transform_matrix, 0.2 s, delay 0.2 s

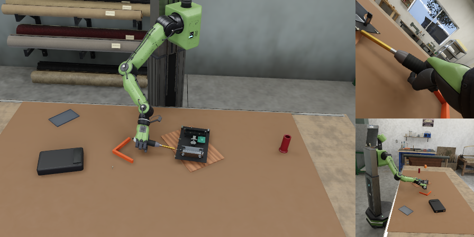R 430 -623 764, 12 -30 -95, 72 -63 30, 0, tips 35 64 103, 19 37 68, 5 37 67, -10 34 61. Base. Camera 1479 -1368 1953, -58 55 -60, 66 75 4
matrix: 0.686 0.717 0.124 0.430 0.714 -0.632 -0.302 -0.623 -0.138 0.296 -0.945 0.764; gripper: 0.000; thumb: 0.035 0.064 0.103; index: 0.019 0.037 0.068; middle: 0.005 0.037 0.067; ring: -0.010 0.034 0.061
base: 0.000 0.000 0.000

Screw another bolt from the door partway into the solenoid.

matrix: 0.692 0.712 0.118 0.427 0.710 -0.641 -0.291 -0.619 -0.131 0.285 -0.949 0.764; thumb: 0.034 0.065 0.102; index: 0.021 0.044 0.058; middle: 0.006 0.045 0.057; ring: -0.010 0.044 0.054
